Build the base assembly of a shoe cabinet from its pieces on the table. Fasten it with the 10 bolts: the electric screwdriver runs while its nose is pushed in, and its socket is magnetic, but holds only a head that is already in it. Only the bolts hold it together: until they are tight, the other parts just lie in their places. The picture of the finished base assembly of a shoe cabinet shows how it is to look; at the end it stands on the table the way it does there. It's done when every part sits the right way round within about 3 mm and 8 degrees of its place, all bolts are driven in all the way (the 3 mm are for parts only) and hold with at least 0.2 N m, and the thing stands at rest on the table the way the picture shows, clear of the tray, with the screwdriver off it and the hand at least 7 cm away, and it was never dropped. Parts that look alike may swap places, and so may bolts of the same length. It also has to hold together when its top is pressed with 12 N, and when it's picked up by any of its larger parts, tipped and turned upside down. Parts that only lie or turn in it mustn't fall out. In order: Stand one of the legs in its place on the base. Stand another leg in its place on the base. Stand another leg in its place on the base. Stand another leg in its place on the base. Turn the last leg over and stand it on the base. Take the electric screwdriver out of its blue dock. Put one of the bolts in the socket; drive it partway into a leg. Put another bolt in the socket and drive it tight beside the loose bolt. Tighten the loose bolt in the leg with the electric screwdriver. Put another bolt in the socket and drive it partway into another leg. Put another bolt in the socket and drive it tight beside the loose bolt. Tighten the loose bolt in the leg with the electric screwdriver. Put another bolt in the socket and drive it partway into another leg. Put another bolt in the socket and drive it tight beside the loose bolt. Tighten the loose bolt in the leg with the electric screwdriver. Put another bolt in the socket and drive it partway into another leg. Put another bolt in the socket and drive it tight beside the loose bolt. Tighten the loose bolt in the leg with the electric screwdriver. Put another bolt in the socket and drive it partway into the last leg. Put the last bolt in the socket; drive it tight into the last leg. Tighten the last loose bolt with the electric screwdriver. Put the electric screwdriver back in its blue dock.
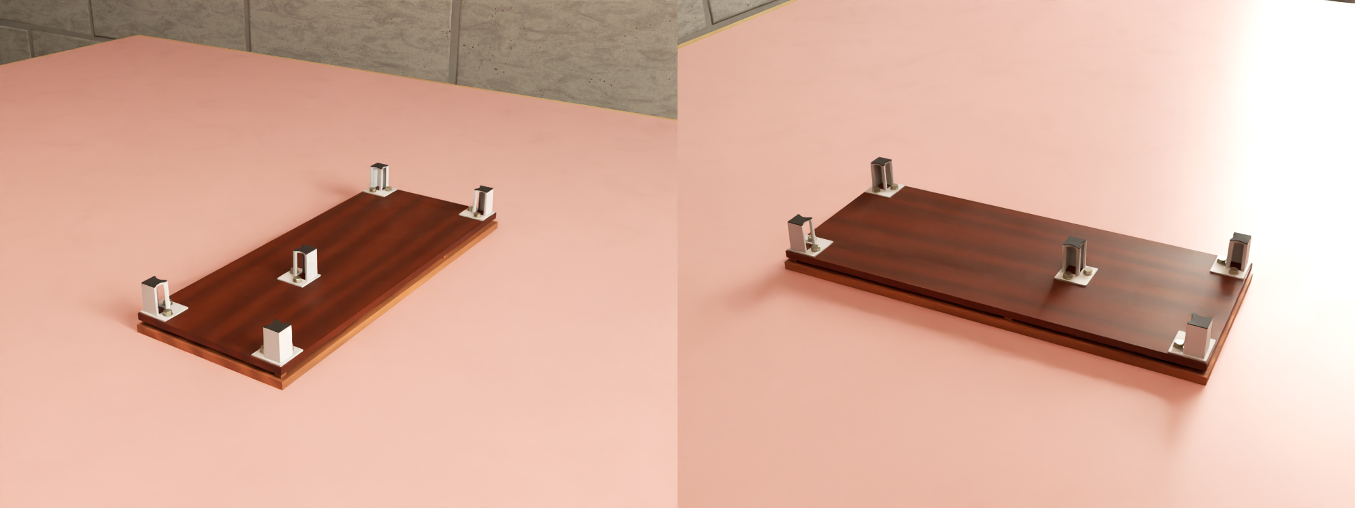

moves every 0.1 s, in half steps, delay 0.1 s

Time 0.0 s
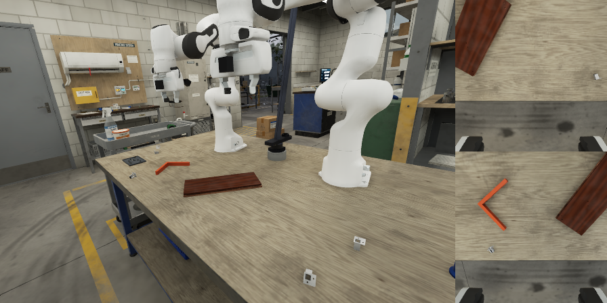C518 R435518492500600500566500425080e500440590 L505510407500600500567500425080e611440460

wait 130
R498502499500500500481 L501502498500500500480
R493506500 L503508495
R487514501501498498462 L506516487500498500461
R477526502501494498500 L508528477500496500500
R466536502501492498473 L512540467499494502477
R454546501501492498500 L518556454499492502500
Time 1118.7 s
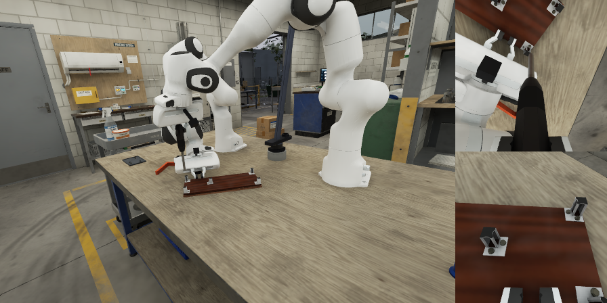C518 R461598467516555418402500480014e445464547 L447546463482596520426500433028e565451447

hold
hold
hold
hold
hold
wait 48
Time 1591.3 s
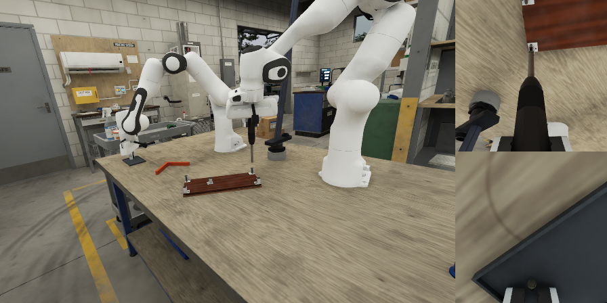C518 R344603568500600500505500400010e426471568 L519546472499595530400500497028e624441450

hold
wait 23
R500502500
hold
hold
hold
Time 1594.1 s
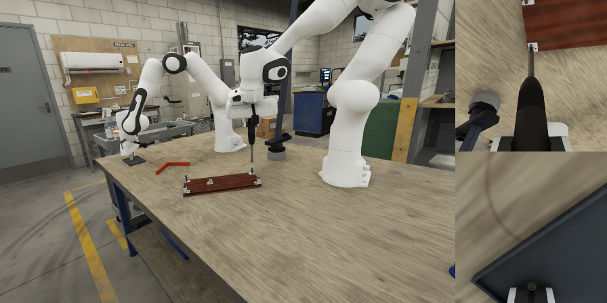C518 R344603568500600500505500400004e426471568 L519546472499595530400500497028e624441450

hold
hold
hold
hold
hold
hold
hold
hold
hold
hold
R500500500500500500495
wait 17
R500498500
R500490500 L499498502
R501480498
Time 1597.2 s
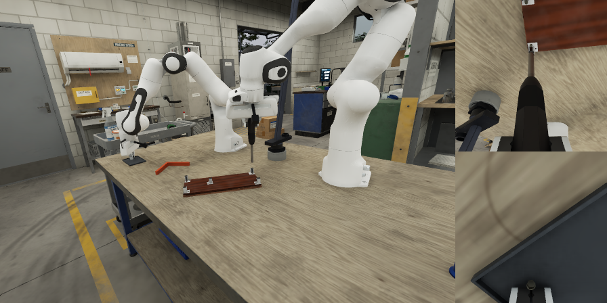C518 R344603568500600500505500400002e426471568 L519546472499595530400500497028e624441450

R510472492501502498500
R523468484502504494500
R538468470500506488500
R553468458499510483500
R570476447500512478500
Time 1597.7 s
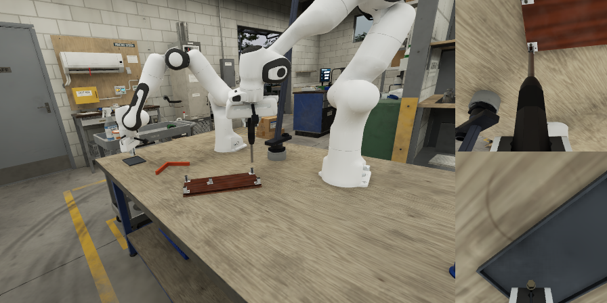C518 R350596563505600500501500400002e433464566 L519546472499595530400500497028e624441450

R582482439499514476500
R591490433499516473500
R591492433497516472500
R591494433497514472500
R591490430495516471500
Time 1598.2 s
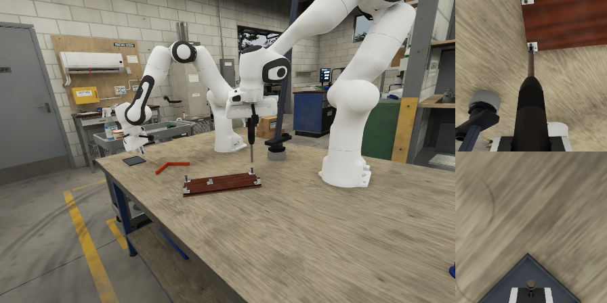C518 R372592547526596496487500401002e441458564 L519546472499595530400500497028e624441450

R592488428494516472500
R592490431494516472500
R592490431491516473500
R591488430491516473500
R588486433491516473500
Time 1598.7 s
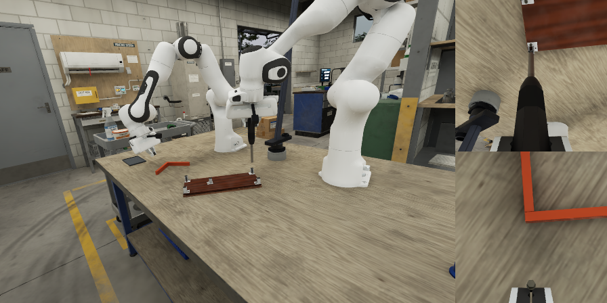C518 R394590531545588488474500403002e446455563 L519546472499595530400500497028e624441450

R590486432491514473500
R588488433490516475500 L496496500500498500500
R588488431487516475500 L487492499500496500500
R588490431487516475500 L472484496498490499500
R588490431487516475500 L457476493498484499500
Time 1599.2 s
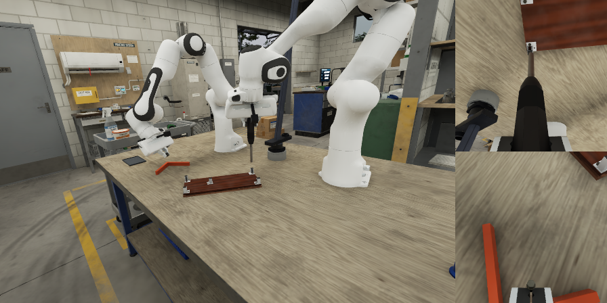C518 R419586512562573472459500409002e451453561 L517545472499595530400500495028e622441451

R591490433487516475500 L438466493498480499500
R590488432485518476500 L422458492497476501500
R590488432485518476500 L407452492497470501500
R588488431485516476500 L403450492499468502500
R590490432484516477500 L407452490497470501500
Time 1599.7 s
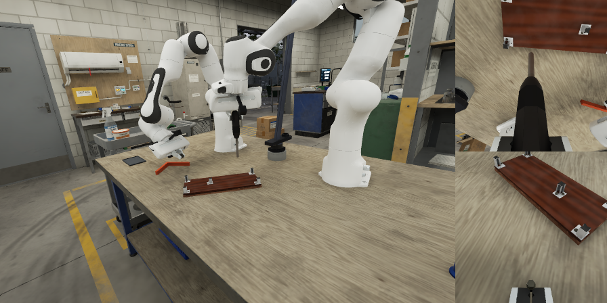C518 R443583494570555454446500416002e454453558 L498535469493596527404501473028e609439453

R588490431483516479500 L414460489497474501500
R586488434484516480500 L429474492499478502500
R583486435484516480500 L447490494499482502500
R576488437485514483500 L466504497499488502500
R569492442489510488500 L479512499499494502500
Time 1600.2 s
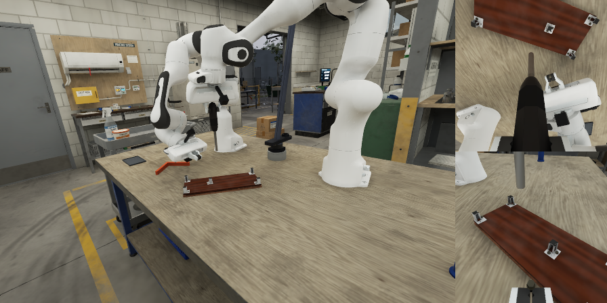C518 R465580477571534439435500424002e455455552 L479528467488596524412501453028e597440454

R556496450493508493500 L491512499
R544498462496504495500 L497508501
R526502474
R516502482498502499500
R508502491
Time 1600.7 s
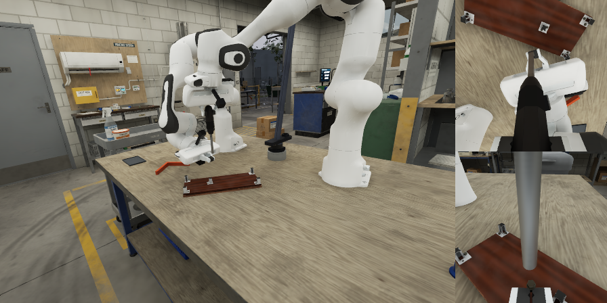C518 R477579467570527434432500427002e456457548 L477531467487596523412500452028e595440454

hold
hold
hold
L498500499
hold
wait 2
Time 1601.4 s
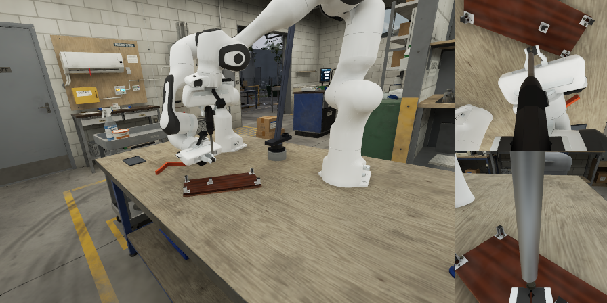C518 R478579466570527433431500428002e456457547 L477531467487596523412500452028e595440454

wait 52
L500500500
L498508499
L499518497501500498500
L499518497
L499508497
hold
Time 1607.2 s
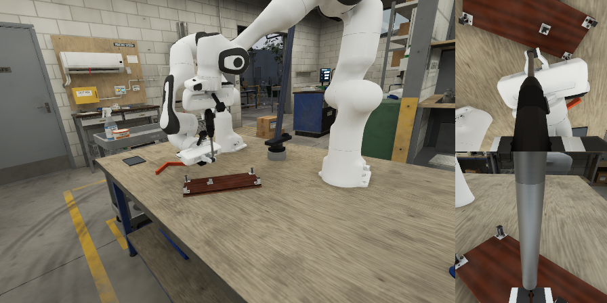C518 R478579466570527433431500428002e456457547 L477534467488596524412501452028e593440454

hold
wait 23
L502500497500502500500
L503502495
L502502497
L500502500
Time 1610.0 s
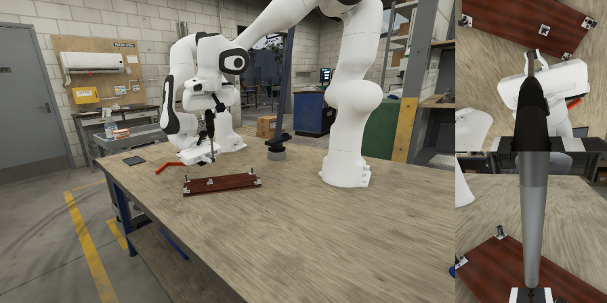C518 R478579466570527433431500428002e456457547 L478535466488596524412501453028e593440454

L500502500
hold
L501502498
hold
hold
L500502500500500500500
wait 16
L500500500500498500500
L500498500500486500500
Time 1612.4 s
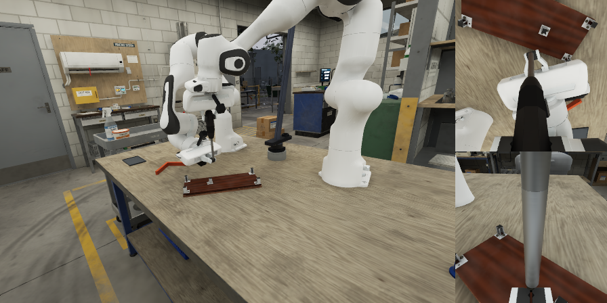C518 R478580466570527433431500428002e456457547 L478535466488596524412501453028e593440454

L500498500500472500500
L499498502500460500500
L498498499500454500500
L500498500500450500500
L500498500500446500500
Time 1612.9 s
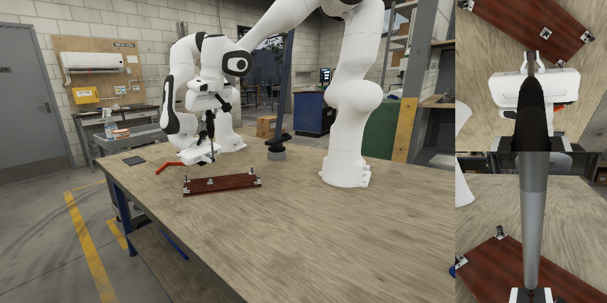C518 R478579466570527433431500428002e456457547 L477535466481596519431501427028e596440454

L501498503498444499500
L499500502499442497500
L500498500501444498500
L500498500500446500500
L502498501500446500500
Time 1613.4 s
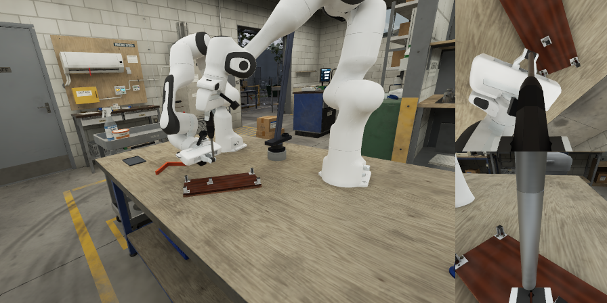C518 R478579466570527433431500428002e456457547 L477535466475596509472502404028e598440455

L500500500498450499500
L500498500500476500500
L500498500500506500500
L500498500502532501500
L500498500500548500500
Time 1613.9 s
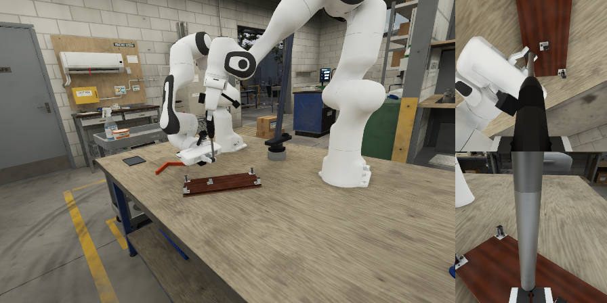C518 R478579466570527433431500428002e456457547 L477535466474596502497501400028e598440456

L500498500500554500500
L500498500500556500500
L500500500502556501500
L500500500502558501500
L500500500500558500500
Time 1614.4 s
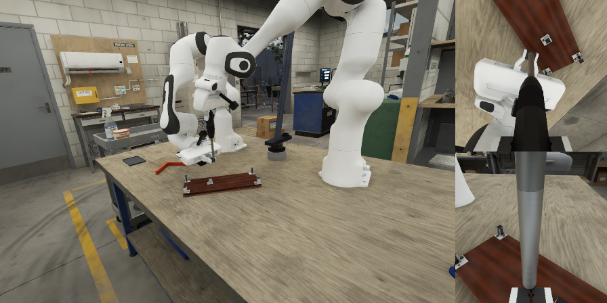C518 R478579466570527433431500428002e456457547 L477535466477596514453501412028e597440455

L500500500499556502500
L501500498500554500500
L501500498500548500500
L501500498500528500500
hold
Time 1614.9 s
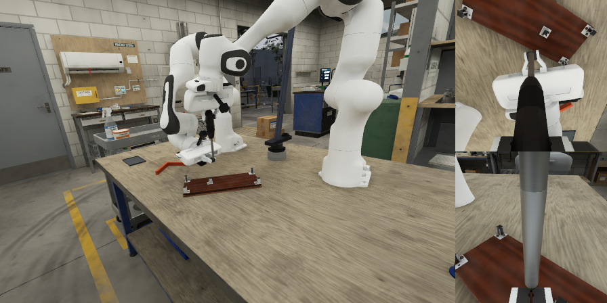C518 R478579466570527433431500428002e456457547 L478535466486596523416501446028e594440454

L500500500500500500500
hold
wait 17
L500498500
L500494500
L500488500
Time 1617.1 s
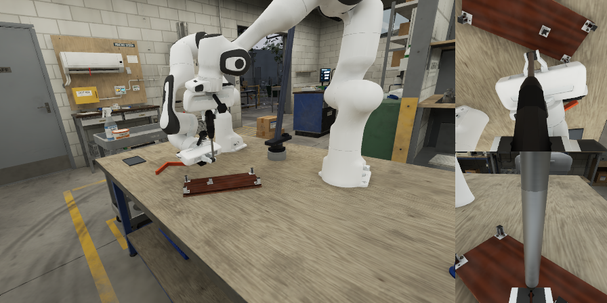C518 R478579466570527433431500428002e456457547 L478535466487596524414501449028e594440454

L500482500499502502500
L500478500
L500480500
L500486500
hold
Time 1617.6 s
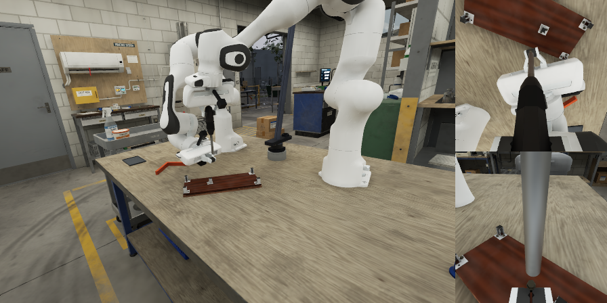C518 R478579466570527433431500428002e456457547 L478531466487596523414500450028e596440454

hold
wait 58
L500504500
L499514502
L500524504
hold
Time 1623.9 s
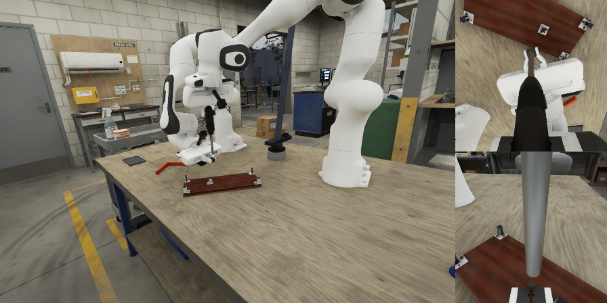C518 R478579466570527433431500428002e456457547 L477533466486596523414500450028e595440454

L502506501
hold
hold
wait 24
L500500500
L500502500
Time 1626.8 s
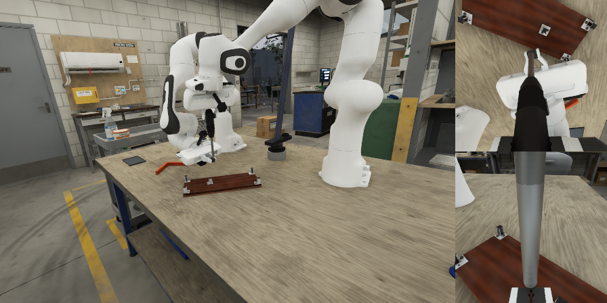C518 R478579466570527433431500428002e456457547 L478534466486596523414500450028e594440454

L500504500
hold
L500502500
L500502500
L500502500
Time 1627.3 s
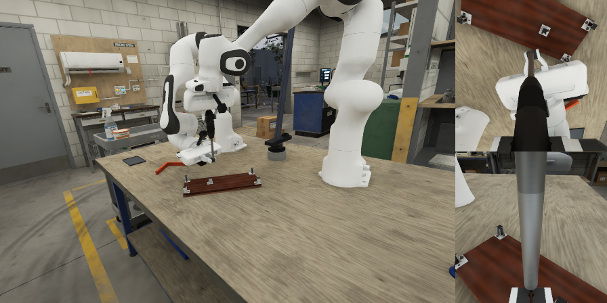C518 R478580466570527433431500428002e456457547 L478535466486596523414500450028e594440454

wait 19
L500500500502492501500
L500500500502478501500
L499500502500464500500
L499500502500456500500
L498500499501450498500
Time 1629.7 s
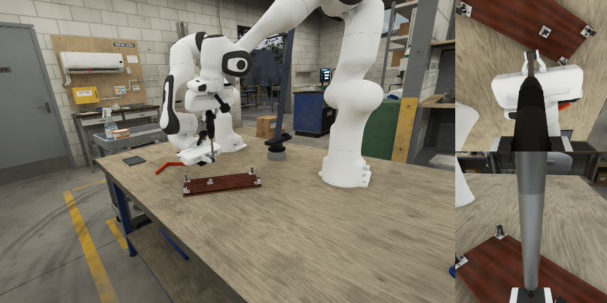C518 R477579466570527433431500428001e456457547 L478535466483596521422500437028e595440454

L498500499503448499500
L500500500502444501500
L502498501500442500500
L501498503500444500500
L502498501503444499500
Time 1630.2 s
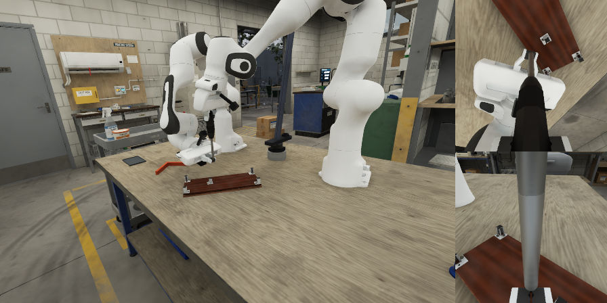C518 R478579466570527433431500428002e456457547 L477535466475596510462500407028e598440455

L500498500503444499500
L500498500503446499500
L500498500500464500500
L500498500500494500500
L500498500500524500500
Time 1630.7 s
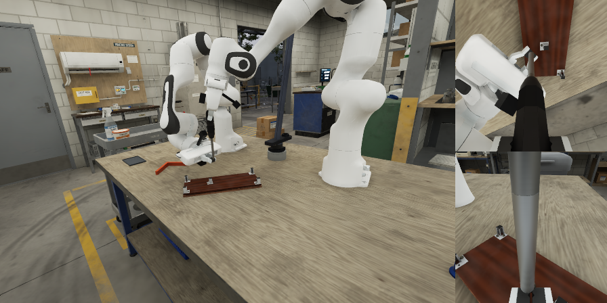C518 R478579466570527433431500428002e456457547 L478535466473596499508501400028e598440457

L500498500500544500500
L499498502500554500500
L497498501500556500500
L500500500500556500500
L501500498500556500500
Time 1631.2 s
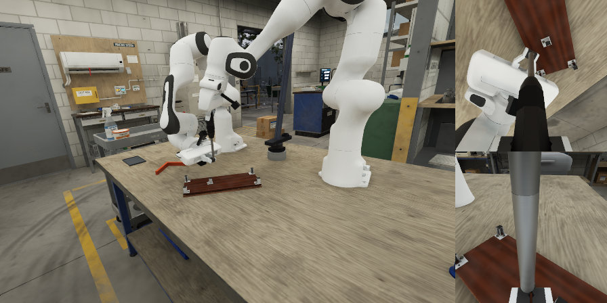C518 R478579466570527433431500428002e456457547 L477535467474596509470501404028e598440456

L500500500502558501500
L499498502502558501500
L499498502499556502500
L500498500499552502500
L501498498500536500500
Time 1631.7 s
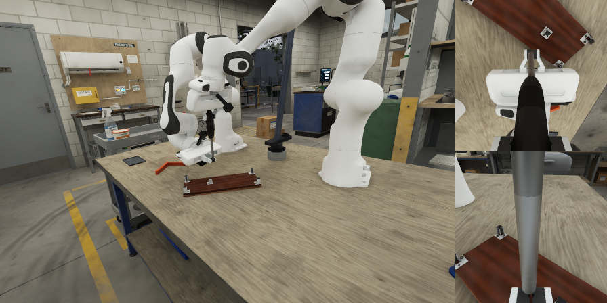C518 R478579466570527433431500428002e456457547 L477535467483596521423500437028e595440454

L501500498500516500500
L500500500
L500500500500500500500
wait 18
L500498500
L500494500
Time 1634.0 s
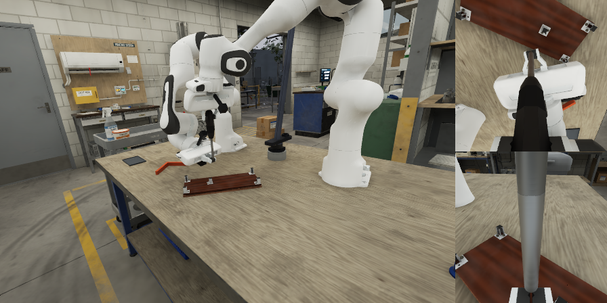C518 R478579466570527433431500428002e456457547 L477535466485596523416500446028e594440454

L501490498
L501482498
L501478498
L500480500
L500488500
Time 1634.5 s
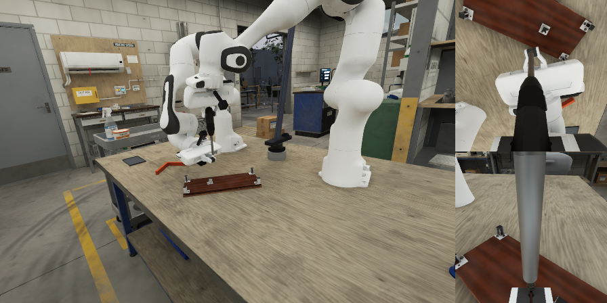C518 R478579466570527433431500428002e456457547 L478532466485596523416500446028e596440454

L500494500500502500500
hold
hold
L500498500
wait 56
L500502500
L500512500
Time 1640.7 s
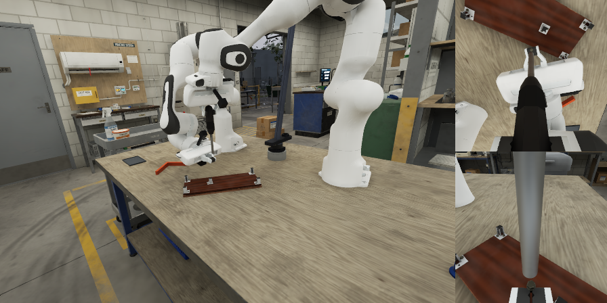C518 R478579466570527433431500428002e456457547 L478531466485596523415500447028e596440454

L502520501499500502500
L502518501
hold
hold
hold
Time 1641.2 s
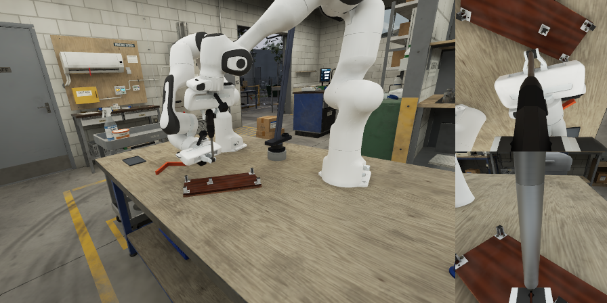C518 R478579466570527433431500428002e456457547 L478534467485596523415499447028e595440454

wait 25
L500500500
L500502500
L500504500
hold
L502502501
L502502501
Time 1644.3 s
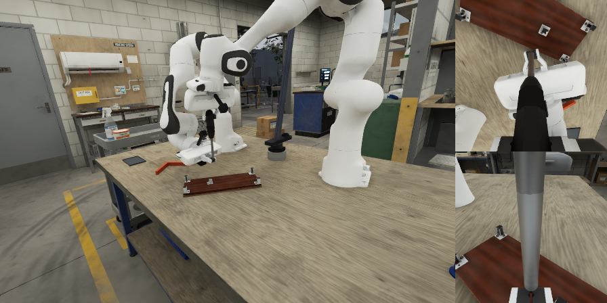C518 R478579466570527433431500428002e456457547 L478535467485596523415499447028e595440454

L500502500
L500502500
hold
L500502500502500501500
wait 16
L500500500502488501500
L500498500502474501500
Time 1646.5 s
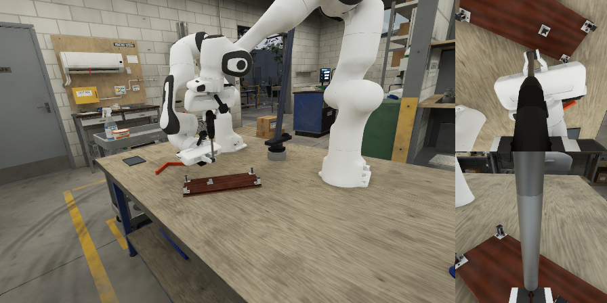C518 R478580466570527433431500428002e456457547 L478536466485596523415499447028e595440454

L500498500500462500500
L499498502501456498500
L500500500503450499500
L500500500503446499500
L499498502503444499500
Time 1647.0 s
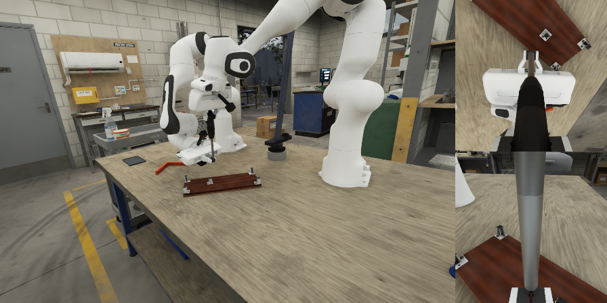C518 R478579466570527434431500428001e456457547 L478535466478596517439499421028e597440455

L499498502503444499500
L500498500503444499500
L502498501503444499500
L500500500503444499500
L500500500503448499500
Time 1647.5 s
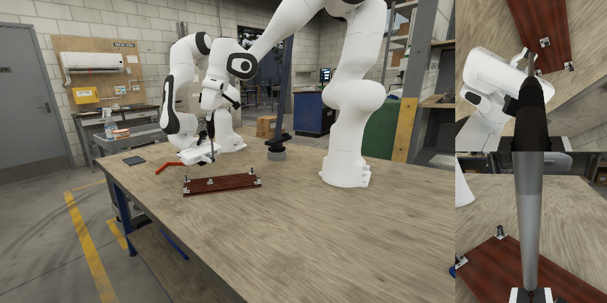C518 R478579466570527433431500428002e456457547 L478535466472596504487500401028e599440457

L500500500500470500500
L502498501500500500500
L500498500500528500500
L500500500500546500500
L500500500500554500500
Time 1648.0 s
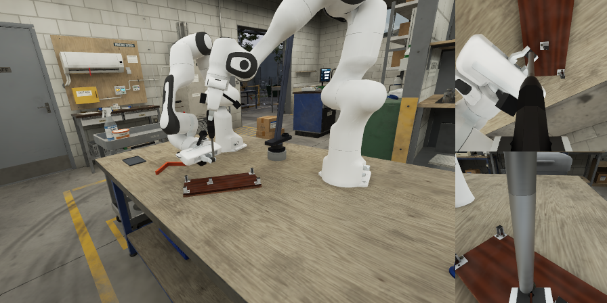C518 R478579466570527433431500428002e456457547 L478535467472596501502501400028e599440457

L500500500499558502500
R500500500 L500500500499558502500
L500498500500558500500
L500498500500558500500
L500498500499558502500
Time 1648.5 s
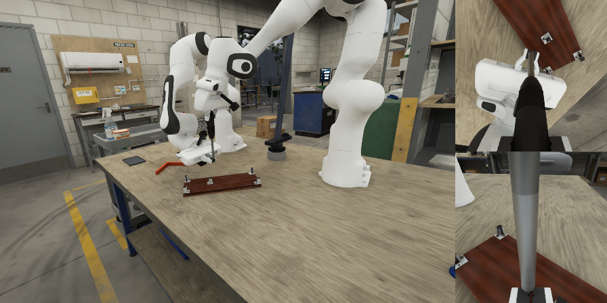C518 R478579466570527433431500428002e456457547 L478535467475596514451500413028e598440455

L500498500499554502500
L499498502500550500500
L499498502500532500500
L498498499500512500500
hold
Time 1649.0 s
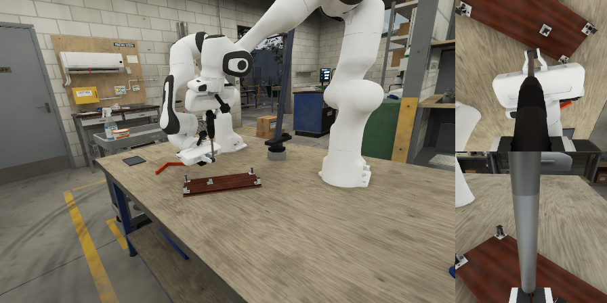C518 R478579466570527433431500428002e456457547 L478535467484596523417499443028e595440454

hold
hold
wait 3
L500498500500502500500
hold
hold
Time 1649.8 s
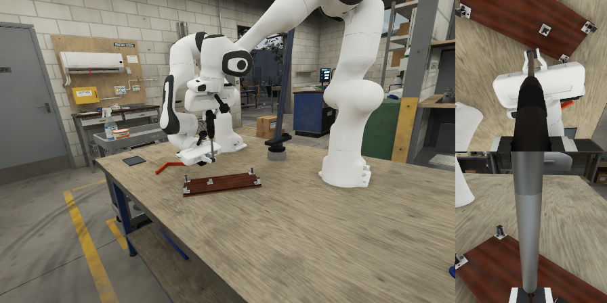C518 R478579466570527433431500428002e456457547 L478535467484596523417499444028e595440454

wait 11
L500496500
L500492500
L500484500
L502478501
L500478500
L500484500
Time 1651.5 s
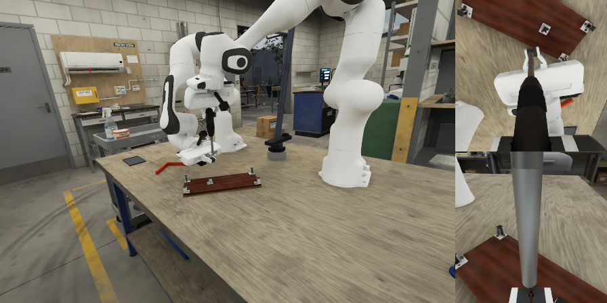C518 R478579466570527433431500428002e456457547 L478533467484596523417500444028e596440454

L499492497
hold
L500498500
hold
hold
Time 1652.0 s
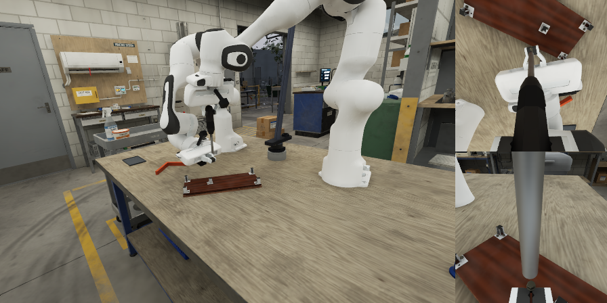C518 R478579466570527433431500428002e456457547 L478531467484596523417499444028e597440454

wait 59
L500506500
L498518499
L498524499
hold
hold
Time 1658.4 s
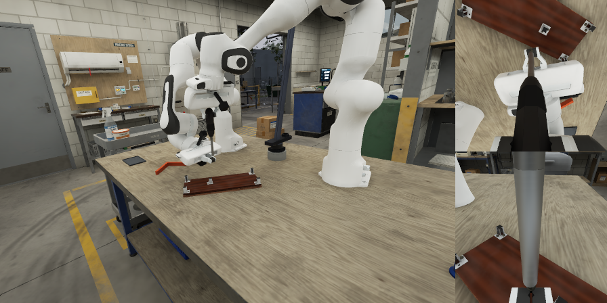C518 R478579466570527433431500428002e456457547 L478534466484596523417500444028e595440454

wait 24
L501500498
L499500497501500498500
hold
L501498498
hold
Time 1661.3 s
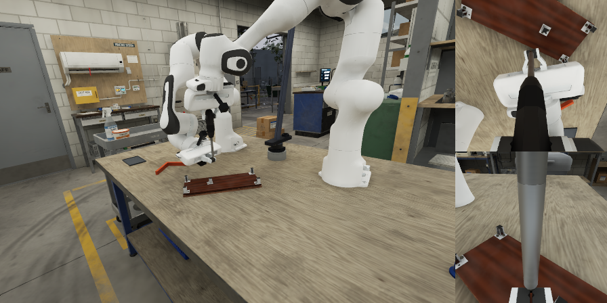C518 R478579466570527433431500428002e456457547 L478534466485596523417500444028e595440454

hold
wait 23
L500500500
L500502500501498503500
hold
L502502501
